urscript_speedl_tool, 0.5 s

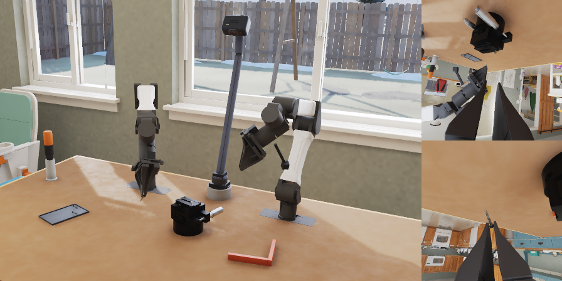R -211 592 1388, 8 74 -66, 92 20 33, 8. L 115 493 1388, -79 61 -2, 3 0 -100, 17. Camera 728, 1 28 96, 100 -2 0

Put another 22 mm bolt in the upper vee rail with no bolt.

speedl(in_tool([-0.089, 0.178, -0.038, -0.38, -0.47, 0.30]), a=5) # right
rq_move(241) # right
speedl(in_tool([0.000, 0.000, 0.000, 0.00, 0.00, 0.00]), a=5) # left
rq_move(198) # left
